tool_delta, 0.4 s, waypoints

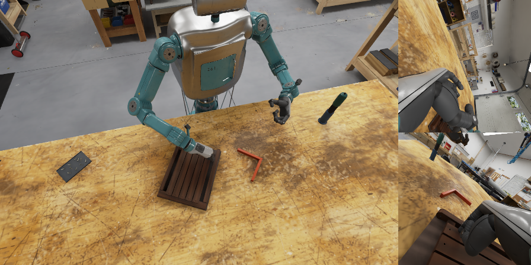R 26 918 443, 22 97 2, 90 -20 -40, 0, tips 21 44 80, 17 50 125, 7 44 74. L 297 701 554, -86 -35 -37, -23 -38 89, 26, tips 16 -19 106, 16 -75 108, 7 -44 74. Base. Camera 961, -2 84 54, 100 3 0

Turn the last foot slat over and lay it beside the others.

R504507465500500500500t500500500i500498499m500500500 L500500500500500500499t500499501i500500500m500500500 B500500500
